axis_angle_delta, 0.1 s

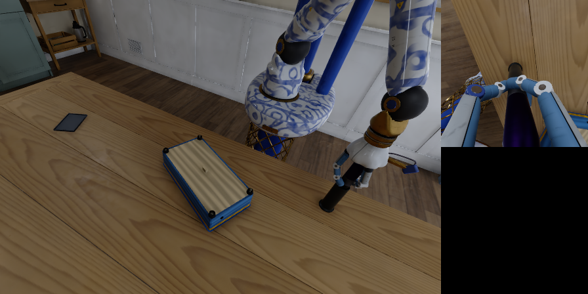R 331 309 133, 2 5 -100, 74 -67 -2, 23, tips 0 -16 145, 11 -13 138, 1 25 142. Base. Camera 854 129 577, -67 -30 -68, -48 87 9

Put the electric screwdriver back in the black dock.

position: 0.0 0.0 0.0; gripper: 4.0; thumb: 0.0 -1.4 0.1; index: 1.8 2.4 0.8; middle: -2.4 -0.6 0.4
